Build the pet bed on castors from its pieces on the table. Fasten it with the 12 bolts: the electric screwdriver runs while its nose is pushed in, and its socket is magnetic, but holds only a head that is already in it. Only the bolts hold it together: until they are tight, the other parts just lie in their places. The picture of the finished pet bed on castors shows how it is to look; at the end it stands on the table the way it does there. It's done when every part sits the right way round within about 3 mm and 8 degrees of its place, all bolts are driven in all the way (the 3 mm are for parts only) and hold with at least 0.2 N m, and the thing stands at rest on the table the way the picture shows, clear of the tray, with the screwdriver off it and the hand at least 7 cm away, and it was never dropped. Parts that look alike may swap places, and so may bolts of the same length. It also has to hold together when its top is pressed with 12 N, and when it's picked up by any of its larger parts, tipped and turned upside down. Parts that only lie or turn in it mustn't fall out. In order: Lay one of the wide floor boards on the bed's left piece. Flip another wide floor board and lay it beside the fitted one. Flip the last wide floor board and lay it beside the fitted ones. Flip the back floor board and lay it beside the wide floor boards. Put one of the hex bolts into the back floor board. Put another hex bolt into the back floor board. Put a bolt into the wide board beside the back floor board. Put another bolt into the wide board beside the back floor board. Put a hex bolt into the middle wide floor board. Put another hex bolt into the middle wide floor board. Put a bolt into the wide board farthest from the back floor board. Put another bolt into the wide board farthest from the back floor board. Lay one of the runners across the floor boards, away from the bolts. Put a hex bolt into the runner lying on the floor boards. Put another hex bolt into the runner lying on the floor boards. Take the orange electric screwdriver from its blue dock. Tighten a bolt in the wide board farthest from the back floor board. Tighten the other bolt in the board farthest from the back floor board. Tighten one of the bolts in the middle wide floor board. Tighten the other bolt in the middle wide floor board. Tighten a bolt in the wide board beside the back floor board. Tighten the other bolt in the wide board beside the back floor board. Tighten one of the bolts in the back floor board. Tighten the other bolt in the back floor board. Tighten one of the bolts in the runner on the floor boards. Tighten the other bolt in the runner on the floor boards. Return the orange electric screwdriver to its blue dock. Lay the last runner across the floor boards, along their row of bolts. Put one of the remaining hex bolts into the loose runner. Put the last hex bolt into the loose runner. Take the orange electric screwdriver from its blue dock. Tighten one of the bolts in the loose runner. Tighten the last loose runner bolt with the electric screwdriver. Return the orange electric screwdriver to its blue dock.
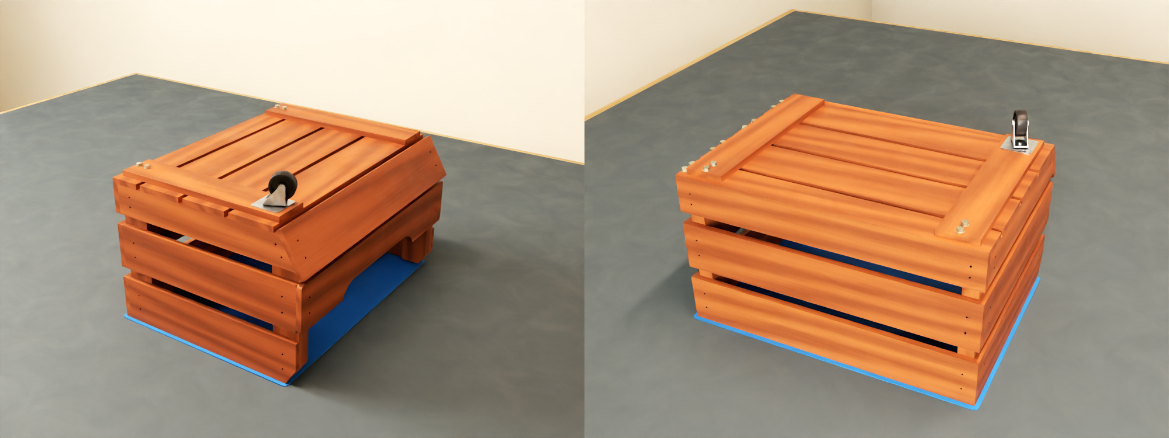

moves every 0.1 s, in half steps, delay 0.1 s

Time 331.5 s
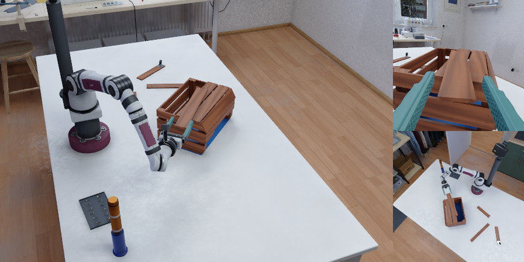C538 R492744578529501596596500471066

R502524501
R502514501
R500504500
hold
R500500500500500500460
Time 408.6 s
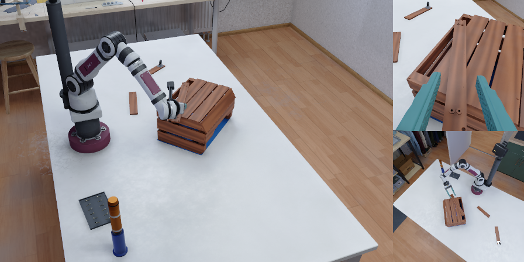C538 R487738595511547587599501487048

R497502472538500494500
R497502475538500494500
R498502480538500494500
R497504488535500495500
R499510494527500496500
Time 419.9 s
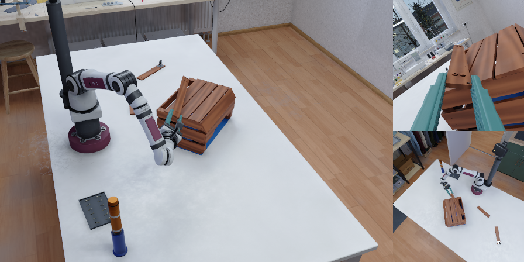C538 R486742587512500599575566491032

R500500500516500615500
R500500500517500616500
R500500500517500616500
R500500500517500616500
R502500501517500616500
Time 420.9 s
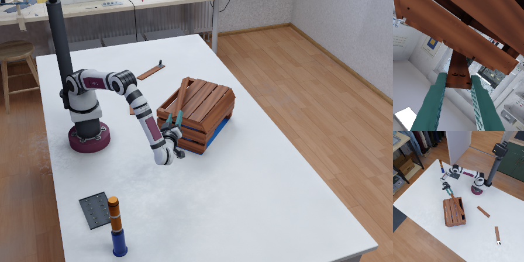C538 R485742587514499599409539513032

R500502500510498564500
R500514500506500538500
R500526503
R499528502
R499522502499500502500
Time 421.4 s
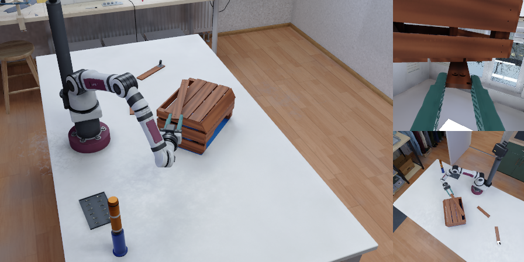C538 R485745588514499599401501514032

R500514500
hold
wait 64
R500500500500500500514
R500500500500500500511
hold
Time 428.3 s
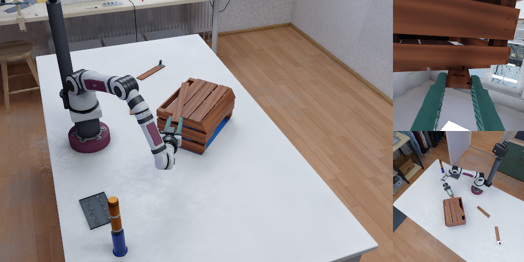C538 R485747588514500599401500514032

hold
R500494500
R500478500
R500466500497500495500
R500466500488498486500
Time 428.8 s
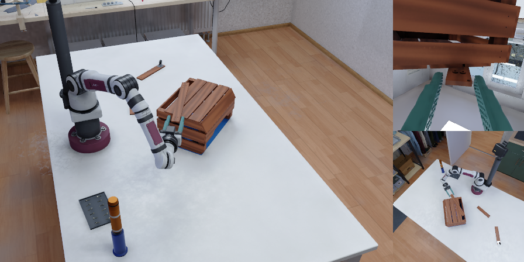C538 R485746588514500599401500514043

R499474502483494476506
R499482504480492471500
R498486506478492470500
R499488507477490468500
R501488508477488468500
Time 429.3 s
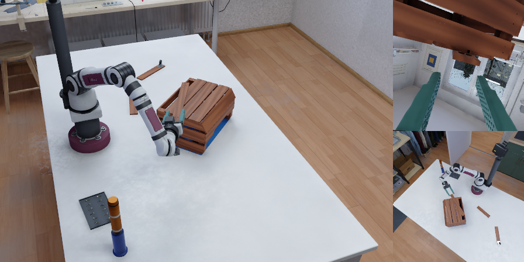C538 R485739589511512599403521508049

R503490510478488470500
R501492511478488470500
R502492514480486471500
R502492514480484471500
R502492514481484469500
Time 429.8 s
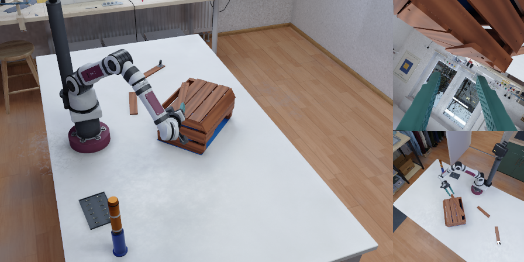C538 R485737591506529596412547491049

R500494516481484469500
R500494516480482471500
R500494516480482471500
R502494517481480472500
R502496517481480472500
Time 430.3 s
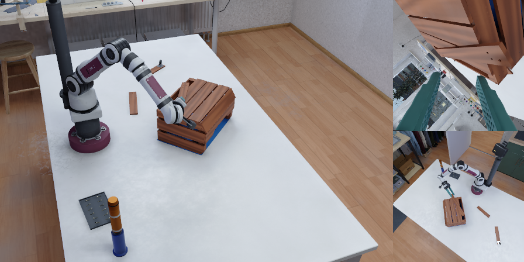C538 R486735596501546589433567466049

R503496518481478472500
R503496518483478473500
R503498518483476473500
R501498518483476473500
R501498518482476475500
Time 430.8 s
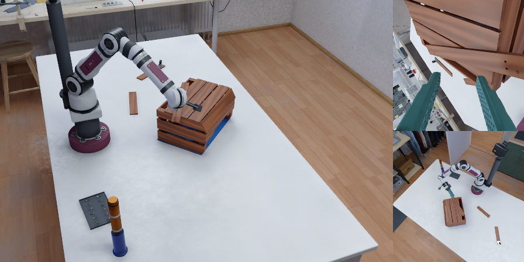C538 R486735600497558581457572446049

R502498520483476476500
R502498520483474476500
R502498520483472476500
R504498521483472476500
R504500521485472478500
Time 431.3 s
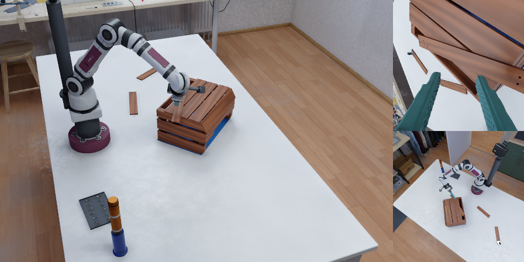C538 R487734605494571570488569429049

R503500518485472478500
R503500518485472480500
R503500518485470480500
R502502517485470480500
R502502517484470482500
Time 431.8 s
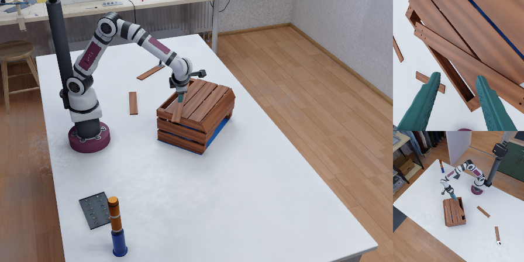C538 R488734610492581557520558421049

R502500517484470482500
R502502517485468483500
R502502514485468483500
R504504514485468483500
R503504512484466485500
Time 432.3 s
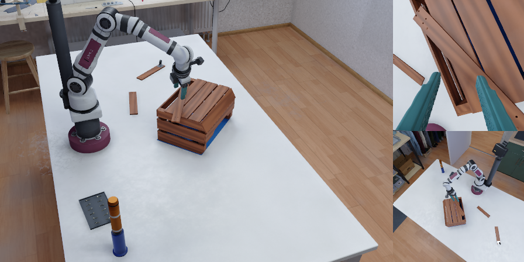C538 R488735614492590543550541424049

R503504512484466488500
R501504511484466488500
R503504510484466488500
R503506510484466488500
R502506507486466489500
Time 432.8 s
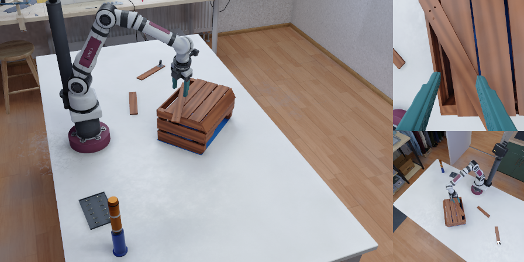C538 R489736617493596528575523439049

R501506506485466490500
R502504504485466490500
R502504504483466492500
R503504502483464492500
R503506500485466493500
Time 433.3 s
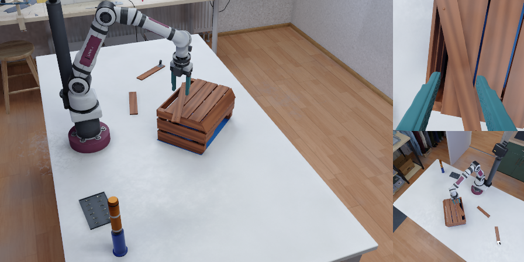C538 R490737619496599512592509462049

R502506497487468494500
R500510497488474496500
R501518498491484498500
R501522498496492499500
R500514500
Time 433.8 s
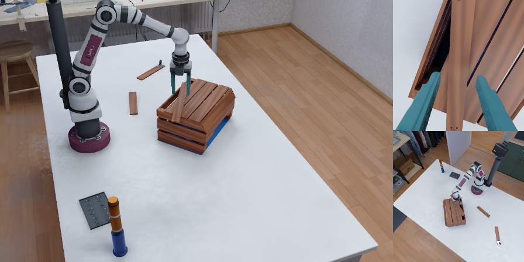C538 R490740618499600500599501486049

hold
hold
hold
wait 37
R500510500
R499522502
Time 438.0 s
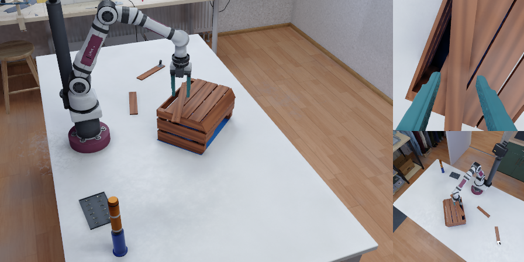C538 R490742618499600500599501487049

R499526502
R502522501500500497500
R501514498
R500508500
R500506500
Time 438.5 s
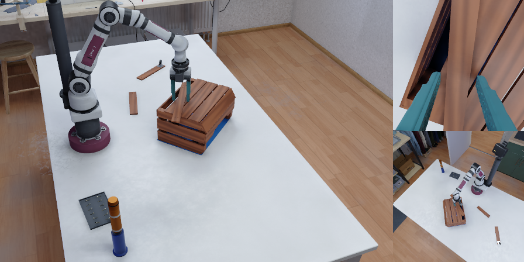C538 R490747618500600500599500487049

R500506500
hold
hold
R500500500500500500460
R500500500500500500460
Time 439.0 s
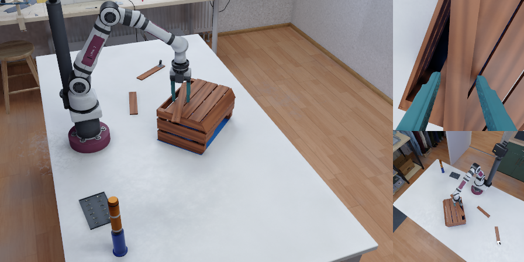C538 R490748619500600500599500487049

R500500500500500500460
R500500500500500500467
hold
R500494500
R500488500
R500484500
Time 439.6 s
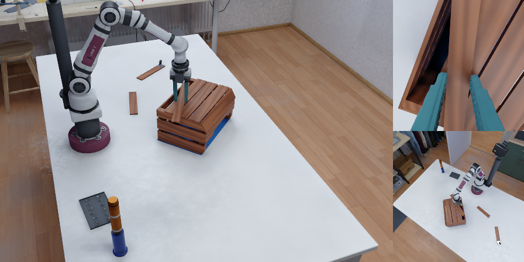C538 R490748619500600500599500487031

R500484500
R500488500
hold
hold
hold
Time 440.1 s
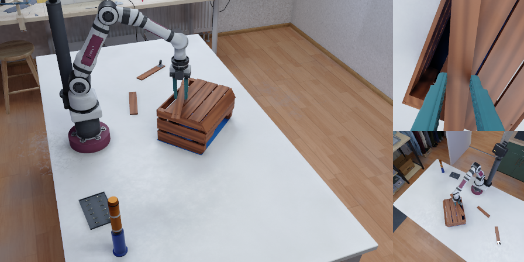C538 R490744619500600500599500487031

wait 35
R502498501
R501494506498506499500
R498490516498514496500
R493486538498524493500
R488488560499530492500
R484496574499532492500
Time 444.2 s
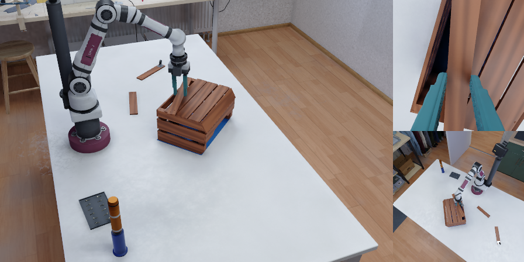C538 R489742624504600498597496475031

R484506572499532492500
R490518548499526494500
R496526525501518496500
R498526509
R499518502
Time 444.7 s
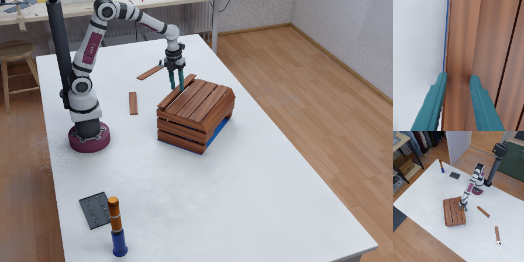C538 R486746636508600495589490454031

R500508500500500500500
hold
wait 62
R497500500
R497502500
hold
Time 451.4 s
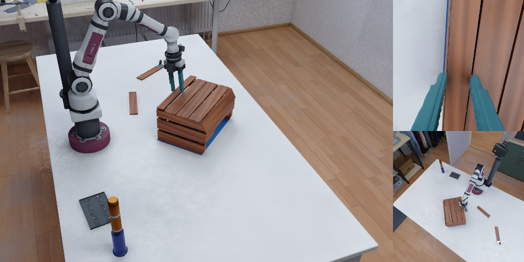C538 R486748636508600495588490454031

R500504500
R500502500
hold
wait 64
R500502500
hold
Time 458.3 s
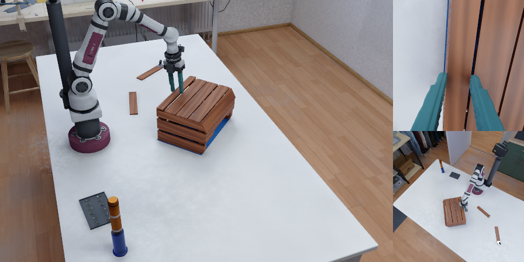C538 R486748636508600495588490454031

R500504500
R500504500
R500504500
R500504500
hold
hold
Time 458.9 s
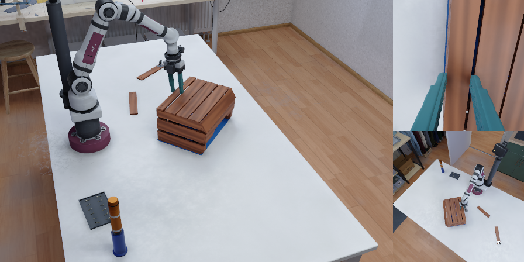C538 R486749636508600495588491454031

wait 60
R500504500498500499514
R500502500498500499506
hold
R500500500
hold
hold
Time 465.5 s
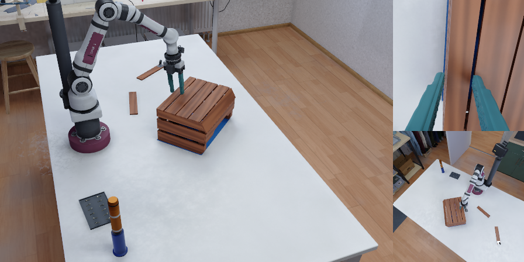C538 R486749636509599495588490454037

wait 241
R500492500
R500478500500496500500
R501474496500488500500
R500478490500476500494
R498484483500468500500
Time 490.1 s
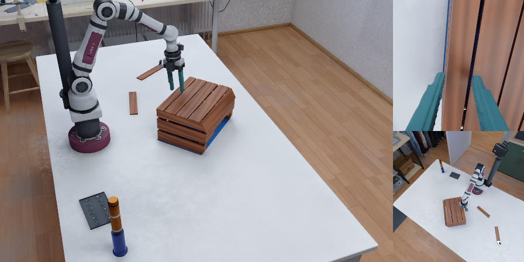C538 R486746636509599495590490457037

R497486472500464500487
R494490459500462500500
R493492448500460500494
R492494440500460500500
R491496431500462500493
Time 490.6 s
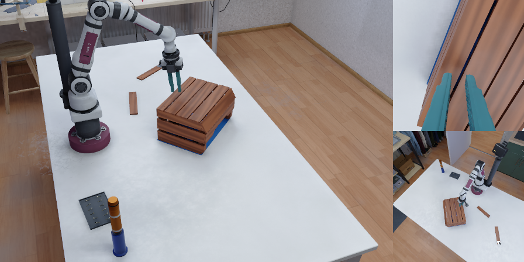C538 R485742628511599499599489488018

R486500425500462500500
R480506423499462502500
R475510419499462502500
R472514413497462500500
R469514411497462500500
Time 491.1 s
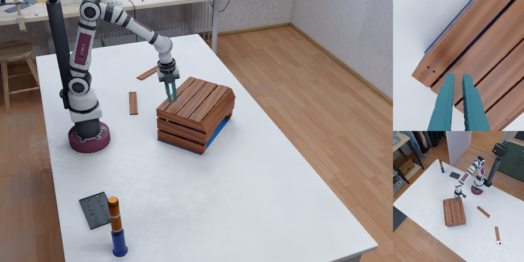C538 R481743607511599504596488525011

R464514410497462500500
R460516409499462502500
R458520408499462502500
R456522408497460500500
R450526412497460500500
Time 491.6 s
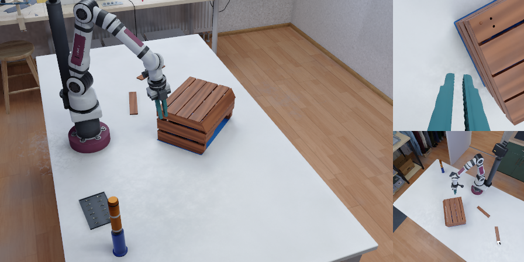C538 R472747583510599508582487556011

R446526414497462500500
R447528416497462500500
R444528417496462502500
R442530418498462503500
R441530420498462503500
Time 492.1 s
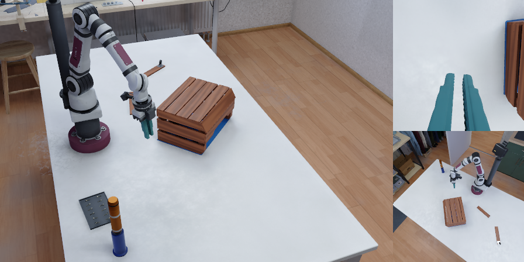C538 R460753564508599511560486579011

R440530421496462502500
R437530424497460500500
R435532428499460502500
R434532432498462503500
R437532437496462502500
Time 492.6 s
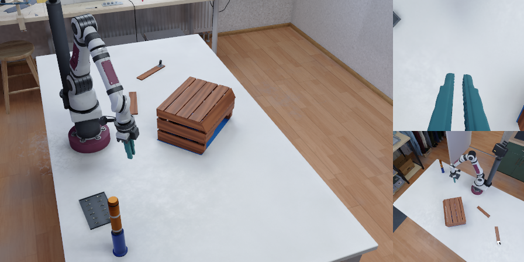C538 R444761544505599513529486595011

R438532443497462500500
R438534446499460502500
R439534448499460502500
R441534453498460503500
R446534459498462503500
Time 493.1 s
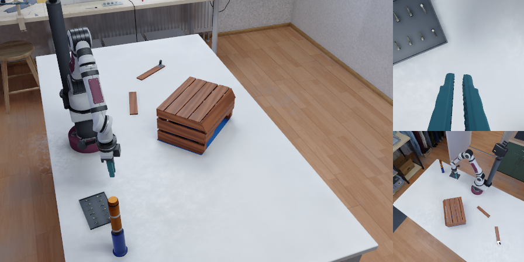C538 R429769529501599514495486599011

R451534466499462502500
R460532470497462500500
R468532477497462500500
R475530483499462502500
R483526489499466502500
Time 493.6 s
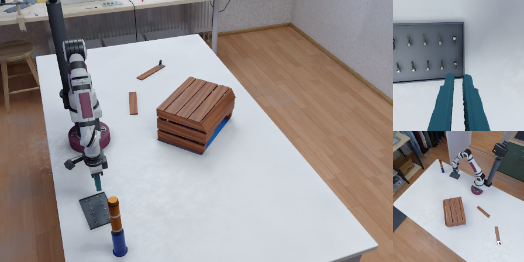C538 R417778521496599512462487592011

R492526494499474502500
R497528498500484500500
R498524499
hold
hold
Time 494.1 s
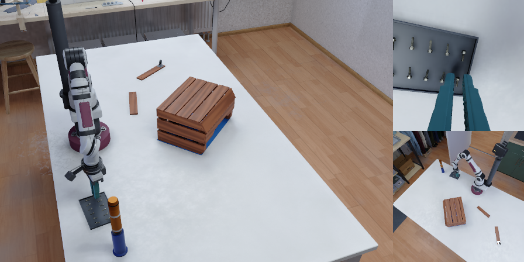C538 R415785519494599512445487582011

hold
hold
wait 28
R499504502
R499508504
R500512503
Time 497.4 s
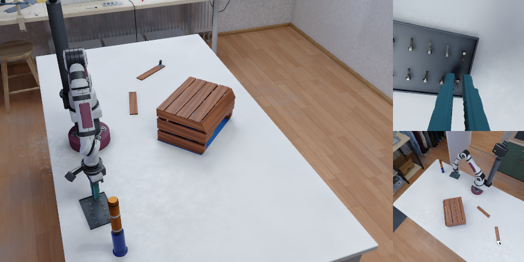C538 R414786520494599511445487582011

R500512500
R501510498
R500506500
hold
hold
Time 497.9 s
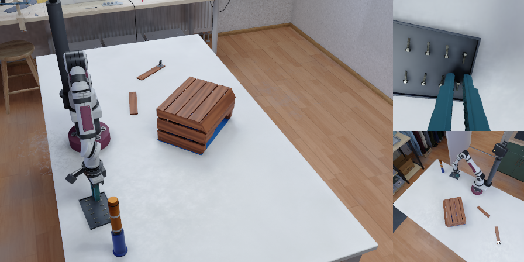C538 R415788520494599511445487582011

hold
R500500500500500500489
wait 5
R500498500
R500492500
R500486500
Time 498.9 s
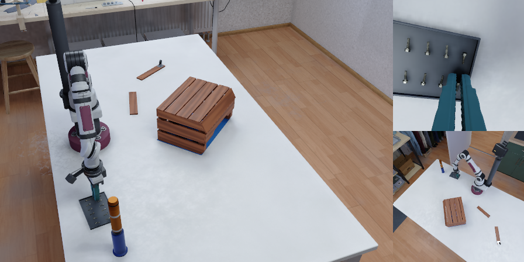C538 R414788520494599511445487583006

R501486498
R501488498
hold
hold
hold
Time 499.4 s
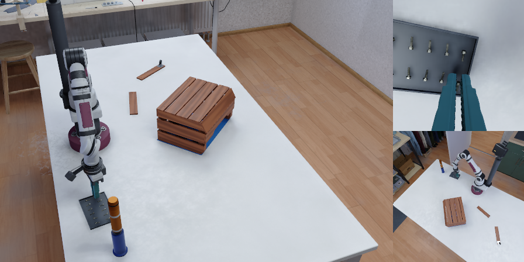C538 R415785520494599511445487582006

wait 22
R500498500497498500500
R500492500494496501500
R506482502489490501500
R514470508482484503500
R525462517478480505500
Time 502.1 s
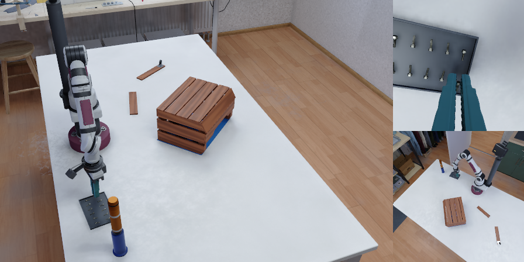C538 R415783520493600507442490581006

R536456532475476506500
R548452543473474504500
R556452552473474504500
R561456559473476504500
R566460565476478504500
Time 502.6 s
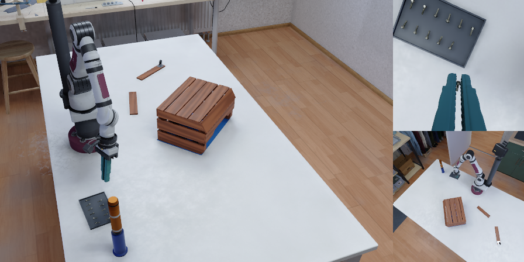C538 R425772528490598481427505568006

R569462571478478503500
R569464571479478504500
R566464571479478504500
R564464574479480504500
R563466576480480502500
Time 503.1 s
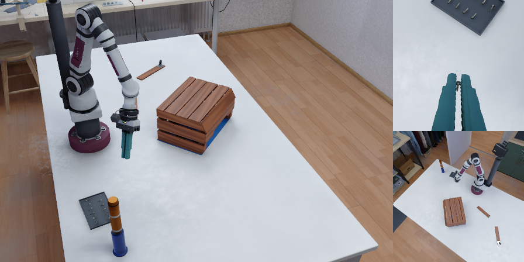C538 R442761546492590458414515549006

R563468576480480502500
R565466575481480505500
R568466575481480505500
R567470576481482505500
R566470578482482503500
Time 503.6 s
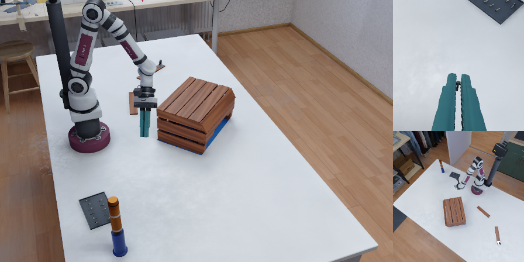C538 R458752566498580440407520529006

R563472581482482503500
R562476583482482503500
R561480587482482503500
R558482587482484503500
R557482589482484503500
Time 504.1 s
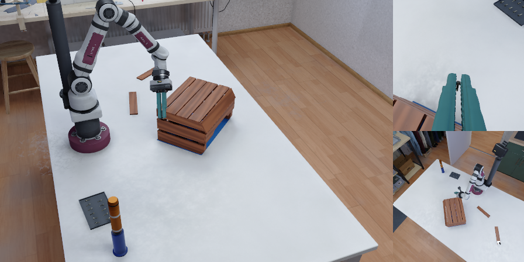C538 R473745588507568427403521510006

R554484589483484502500
R551486590485484503500
R546488590483484505500
R542490592482484503500
R539490595483484502500
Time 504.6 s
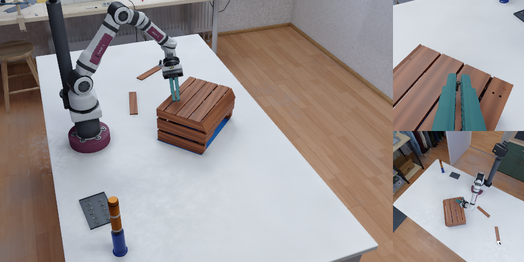C538 R486741611516556419402519494006

R539490598483484502500
R537492598482484503500
R533494600482484503500
R528496602482482503500
R524498604479480504500
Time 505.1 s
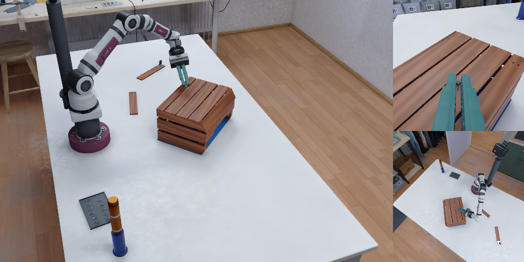C538 R496738638527542414404514476006

R522500604478480505500
R517502603475478506500
R515506597473476504500
R510514577473476504500
R507520549476478504500
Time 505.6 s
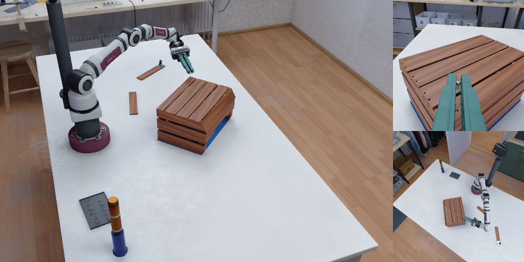C538 R500737662541527413409504459006

R504524527482482503500
R503526510490490503500
R500522503
R500512500
hold
